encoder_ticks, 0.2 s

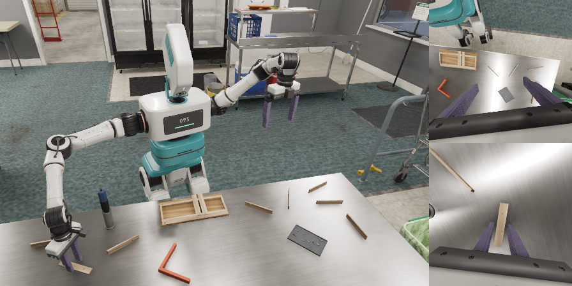R joints 107 77 -127 73 -80 71 -53, 416 -595 25, 0 0 -100, 71 -70 1, 38. L joints -33 147 56 63 130 -113 24, 459 299 458, 0 0 -100, 0 100 0, 128. Torso joints 302. Base. Camera 1246 -464 1035, -72 42 -55, 48 87 3
3260,2923,598,2873,1143,2854,1449,38,1675,3723,2690,2763,3529,761,2322,128,302,0,0,2048

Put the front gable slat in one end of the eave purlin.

3248,2919,597,2867,1149,2842,1444,34,1675,3723,2690,2763,3529,761,2322,128,302,0,0,2048
